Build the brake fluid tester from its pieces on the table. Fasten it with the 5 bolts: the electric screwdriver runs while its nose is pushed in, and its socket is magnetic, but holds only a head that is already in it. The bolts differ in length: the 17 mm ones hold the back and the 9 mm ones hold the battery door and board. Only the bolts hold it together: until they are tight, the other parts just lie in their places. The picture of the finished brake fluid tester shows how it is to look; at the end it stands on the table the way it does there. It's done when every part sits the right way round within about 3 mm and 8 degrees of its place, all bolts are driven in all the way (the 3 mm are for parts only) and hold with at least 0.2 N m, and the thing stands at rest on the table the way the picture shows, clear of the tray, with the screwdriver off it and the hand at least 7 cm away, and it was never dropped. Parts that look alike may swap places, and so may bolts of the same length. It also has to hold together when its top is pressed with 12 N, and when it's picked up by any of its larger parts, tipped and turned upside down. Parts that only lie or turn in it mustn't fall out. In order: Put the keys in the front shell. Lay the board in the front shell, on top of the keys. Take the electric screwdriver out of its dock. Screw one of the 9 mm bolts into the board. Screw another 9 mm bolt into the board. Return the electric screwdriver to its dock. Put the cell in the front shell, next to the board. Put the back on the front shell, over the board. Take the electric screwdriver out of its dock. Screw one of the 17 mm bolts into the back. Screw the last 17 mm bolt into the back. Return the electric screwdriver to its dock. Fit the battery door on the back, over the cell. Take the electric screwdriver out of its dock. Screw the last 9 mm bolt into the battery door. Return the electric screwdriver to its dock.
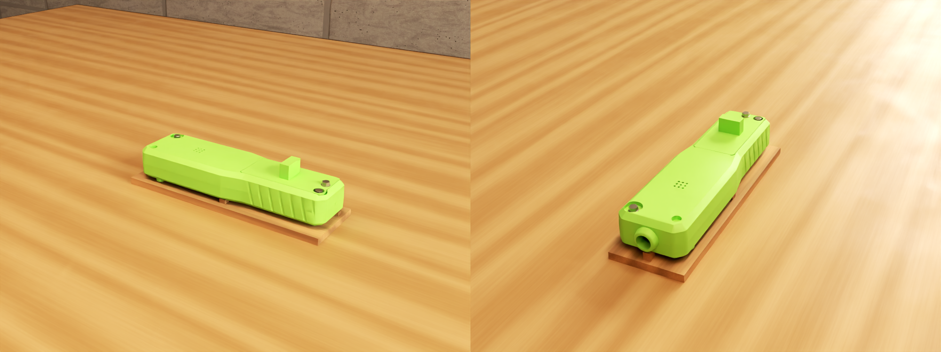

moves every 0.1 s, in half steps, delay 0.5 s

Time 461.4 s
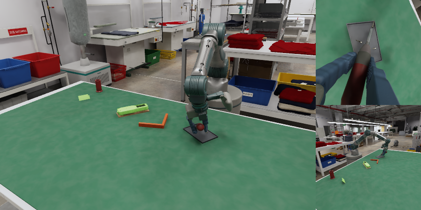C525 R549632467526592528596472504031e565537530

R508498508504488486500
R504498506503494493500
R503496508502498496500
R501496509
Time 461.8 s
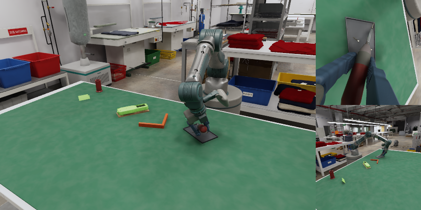C525 R552632468538585537587453517031e561544526

R500498511
R500502506500502506500
R498504504501506518500
R499506502501512529500
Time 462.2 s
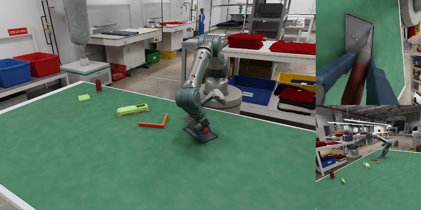C525 R553633469543580542581445522031e560547524

R497504501500516535500
R496504500500516537500
R496504500502516538500
R496504500502516538500
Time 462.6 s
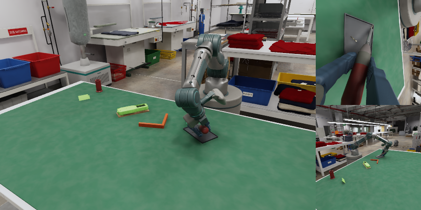C525 R553633470541581542582447521031e562545525

R496504500500516537500
R495502502500516537500
R495500502500516537500
R493500501502516538500
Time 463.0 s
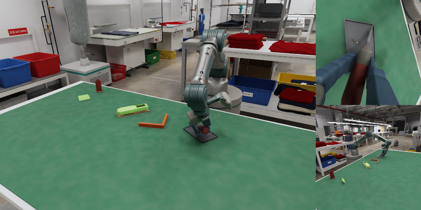C525 R552635469525589539594468512031e567539527

R493500501502516538500
R492500503502516538500
R492500503502516538500
R492500503502514538500
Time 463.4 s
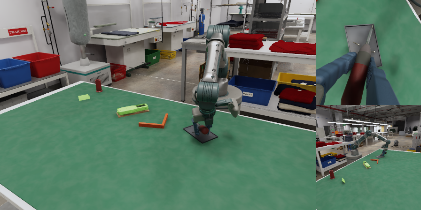C525 R551636469506593538600493501031e573536528

R490500502502514538500
R490496502501514533500
R495494502500508520500
R499492502
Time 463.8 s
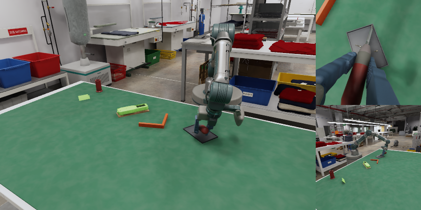C525 R550637469486591539598519490031e578535527

R501490498498498499500
R501488492498496495500
R502486490495492487500
R504486495493490480500
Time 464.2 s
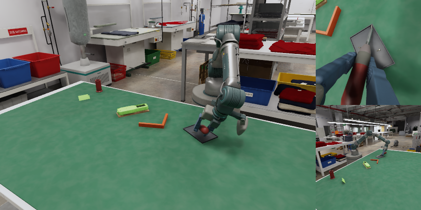C525 R548637468469585542589542481031e582537525

R506484500491486475500
R507484499491486470500
R507484499492484468500
R505484498491486470500
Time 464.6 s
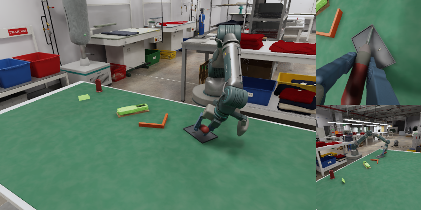C525 R549636467470586540590540482031e582536525

R506484500492486473500
R504484500493488475500
R503488499496490479500
R501492498498492484500
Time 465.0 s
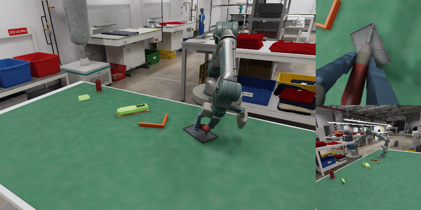C525 R550634466483593533597522489031e579532530

R500494500498496488500
R502494501499498493500
hold
hold
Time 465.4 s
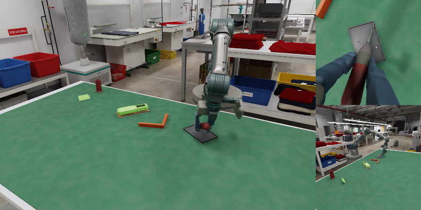C525 R551631466498596527600503498031e575530532

hold
hold
hold
hold
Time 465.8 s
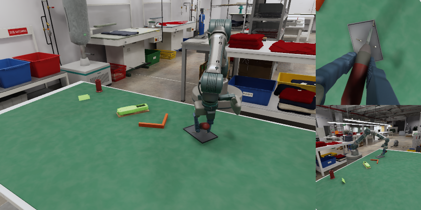C525 R551631465505596526600495501031e574530532

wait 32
R499496502502498496500
R501496503501494492500
R504498506500490485500
R507496509501488477500
R507498509504484471500
R508500508507482468500
R509502510508480466500
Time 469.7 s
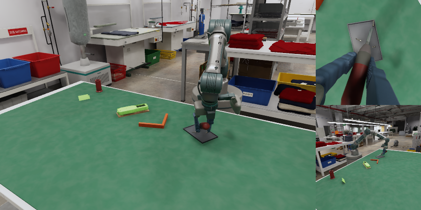C525 R551631465507596527600492503031e573531532

R510500513508480466500
R508500512509480469500
R507500509509484473500
R506500507507486477500
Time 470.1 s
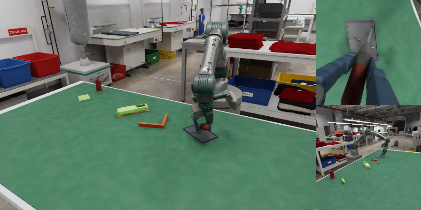C525 R553631467521593530596474513031e569535530

R505498509504490484500
R502496510504494491500
R500496511
R499498508
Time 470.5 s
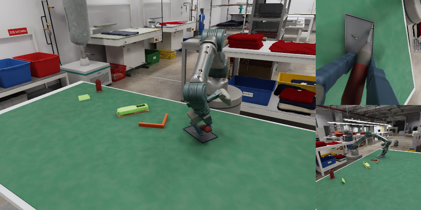C525 R555632468536584540585453523031e564543525

R499500508
R500502504498504510500
R497504501499510523500
R498502499499514534500
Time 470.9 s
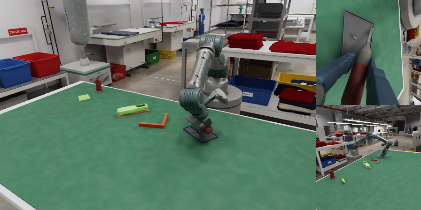C525 R555633470541580544579445526031e562547524

R497502497498514536500
R496502498498514536500
R496502498500514537500
R496502500500516537500
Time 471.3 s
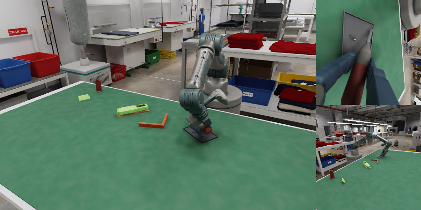C525 R555634470537583542584451523031e564544525

R496500500498516536500
R494500500498516536500
R494500500500514537500
R494502500500514537500
